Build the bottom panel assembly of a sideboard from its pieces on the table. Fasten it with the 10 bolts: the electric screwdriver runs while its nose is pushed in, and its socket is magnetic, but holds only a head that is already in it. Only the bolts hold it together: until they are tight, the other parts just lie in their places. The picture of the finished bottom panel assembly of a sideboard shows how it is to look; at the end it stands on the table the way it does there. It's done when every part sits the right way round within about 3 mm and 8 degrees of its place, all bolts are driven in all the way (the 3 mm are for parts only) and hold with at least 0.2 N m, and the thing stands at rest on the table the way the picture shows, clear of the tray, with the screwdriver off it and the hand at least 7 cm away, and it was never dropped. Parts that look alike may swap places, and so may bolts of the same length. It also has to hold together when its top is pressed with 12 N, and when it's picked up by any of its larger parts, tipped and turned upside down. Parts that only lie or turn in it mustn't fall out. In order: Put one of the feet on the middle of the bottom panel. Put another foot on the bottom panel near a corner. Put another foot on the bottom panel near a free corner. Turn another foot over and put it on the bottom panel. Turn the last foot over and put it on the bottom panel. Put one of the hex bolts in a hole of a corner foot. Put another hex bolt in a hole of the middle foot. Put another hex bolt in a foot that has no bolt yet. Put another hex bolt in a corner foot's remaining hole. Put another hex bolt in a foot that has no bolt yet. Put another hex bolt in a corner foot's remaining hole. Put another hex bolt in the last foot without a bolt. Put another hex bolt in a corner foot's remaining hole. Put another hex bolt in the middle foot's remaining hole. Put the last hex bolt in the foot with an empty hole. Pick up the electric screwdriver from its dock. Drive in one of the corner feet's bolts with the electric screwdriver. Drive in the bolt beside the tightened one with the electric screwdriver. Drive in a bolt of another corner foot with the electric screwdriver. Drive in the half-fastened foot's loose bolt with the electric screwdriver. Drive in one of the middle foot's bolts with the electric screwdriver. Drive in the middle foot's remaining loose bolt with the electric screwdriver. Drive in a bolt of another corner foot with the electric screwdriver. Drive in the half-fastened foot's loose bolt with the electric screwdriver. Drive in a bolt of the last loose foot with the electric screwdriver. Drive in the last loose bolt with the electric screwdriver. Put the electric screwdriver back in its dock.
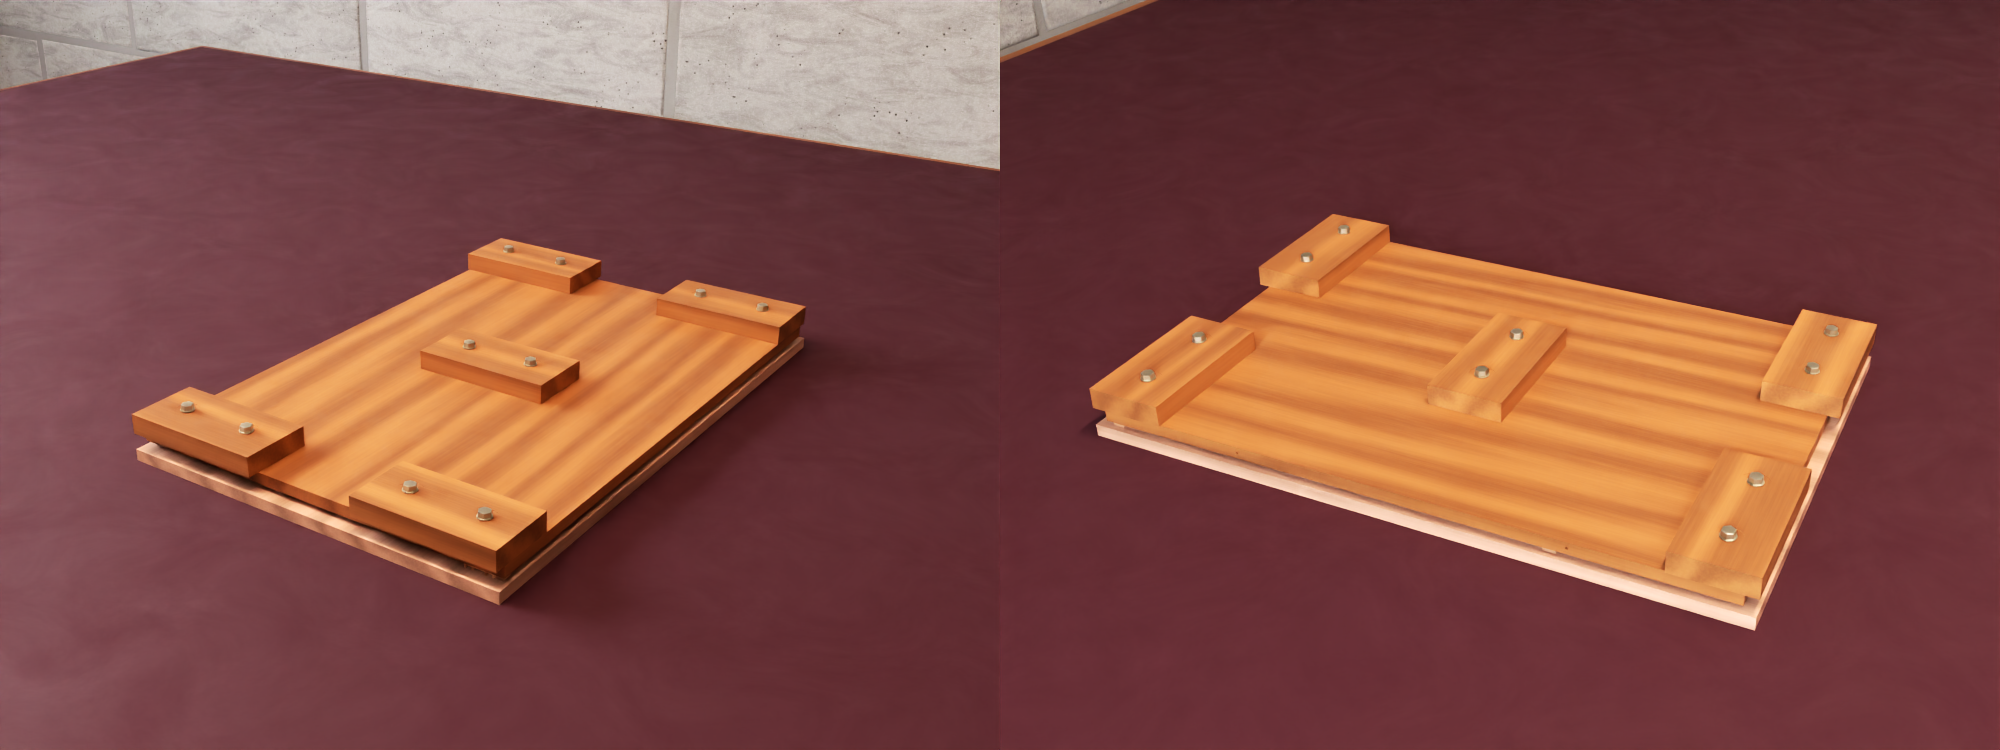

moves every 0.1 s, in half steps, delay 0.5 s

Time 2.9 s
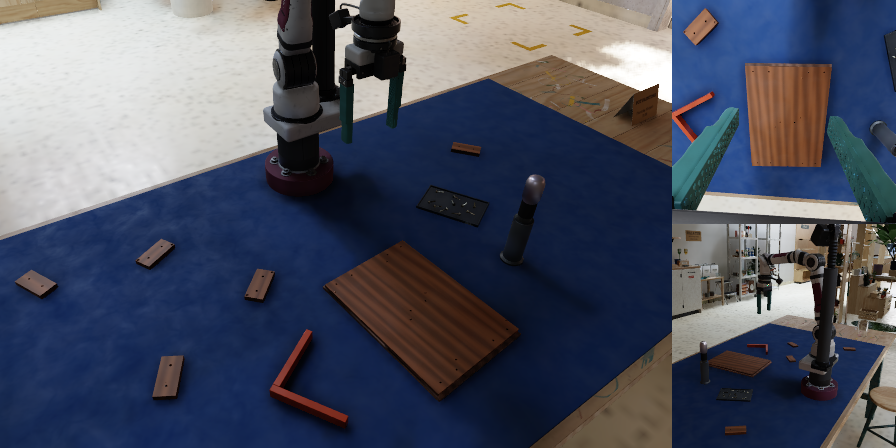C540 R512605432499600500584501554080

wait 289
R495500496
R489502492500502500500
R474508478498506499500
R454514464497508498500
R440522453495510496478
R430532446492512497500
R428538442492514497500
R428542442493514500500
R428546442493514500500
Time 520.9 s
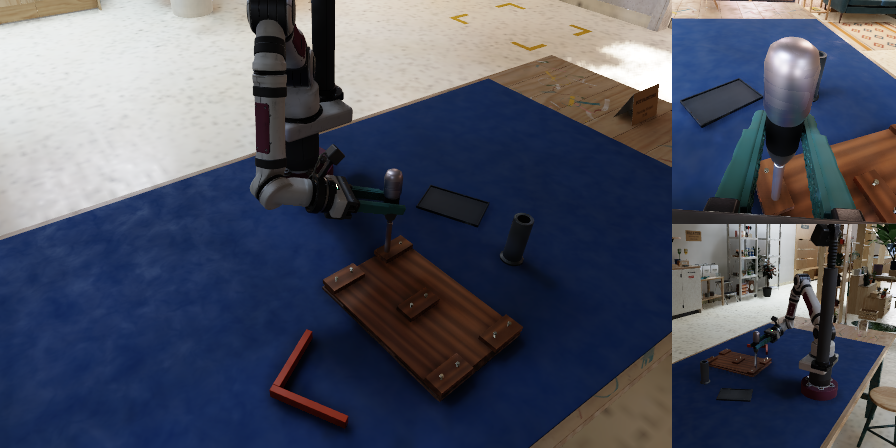C540 R529648438591532525526502403029

hold
hold
hold
hold
hold
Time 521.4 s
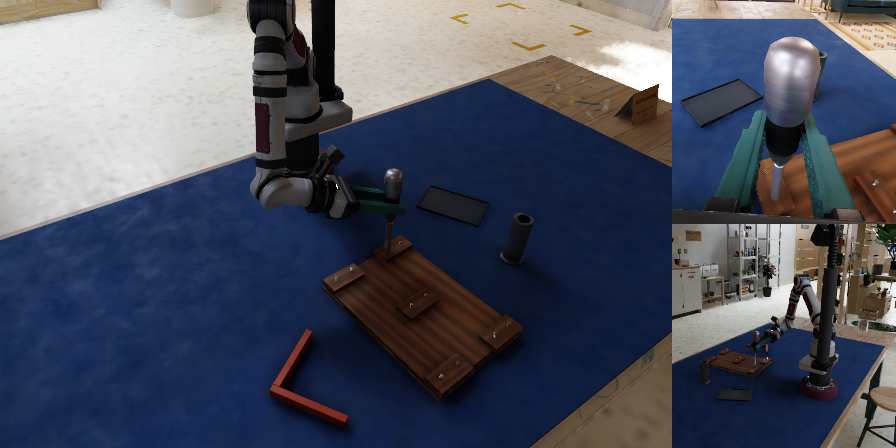C540 R529648438591532525526502403029

hold
hold
R501502498502500501500
R502500494506500502500
R503500485514500505500
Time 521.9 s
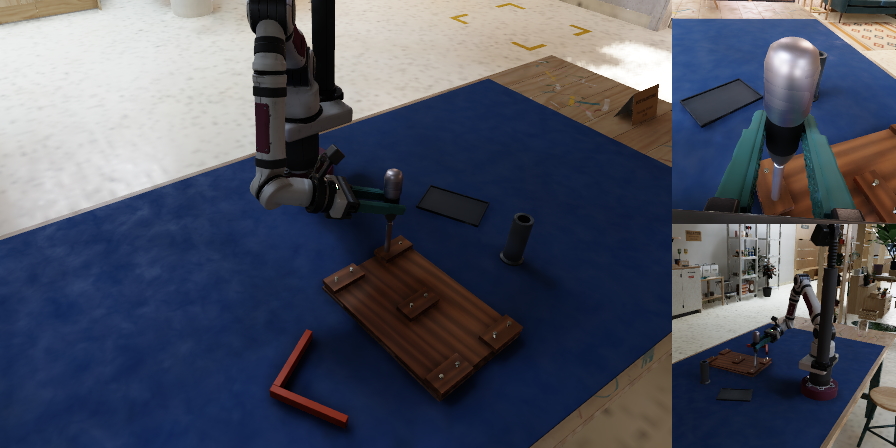C540 R529648438591532525526502403029

R507500473524500508500
R510502465530502510500
R510506463533502509500
R508508462533502509500
R509508464531502508500
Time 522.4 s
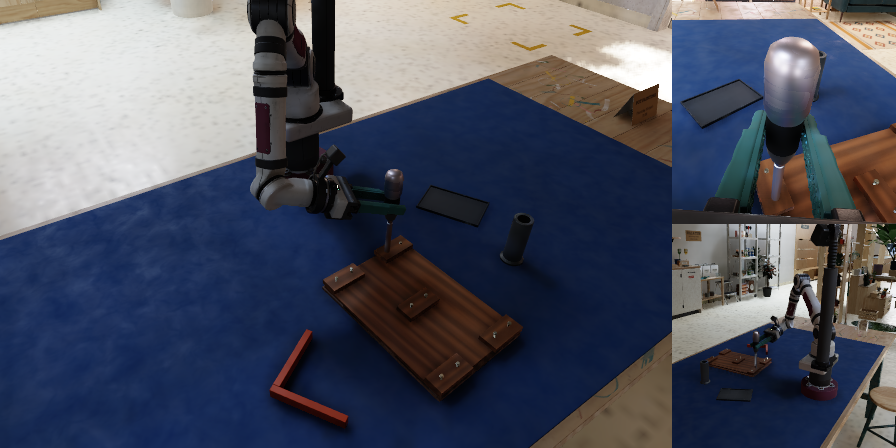C540 R529648438591532526526503403029

R508500472525504506500
R507488480515504503500
R497472488504504501500
R485458494494506498500
R469450495484508495500
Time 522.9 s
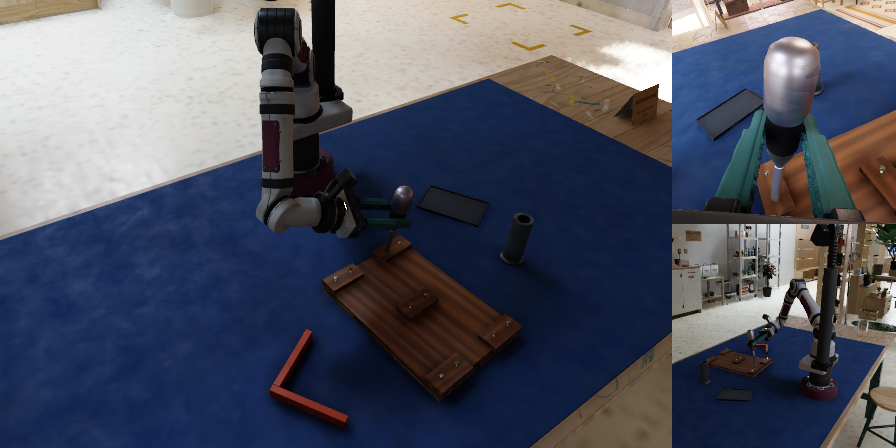C540 R531649429588531536526532409029

R456450495475512494500
R446458495470514493500
R445470494468514494500
R445486494466512495500
R446500495468512496500
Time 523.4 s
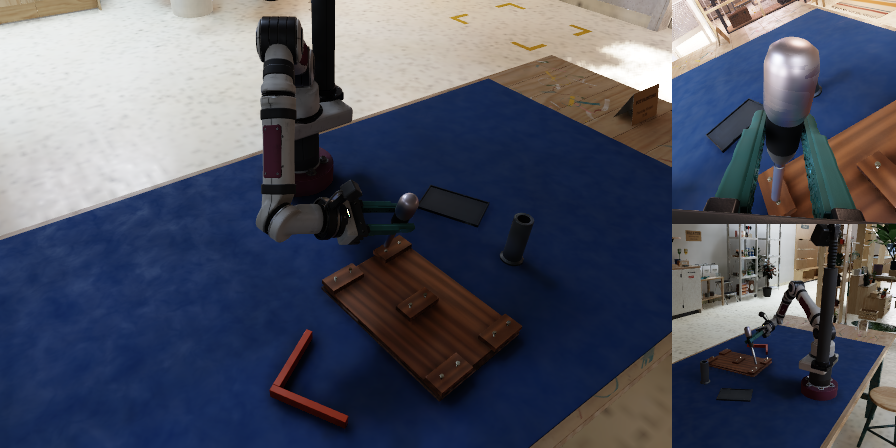C540 R531645425588530536522542412029

R455510497472512497500
R468514496481508499500
R481512499490504500500
R493506500
hold
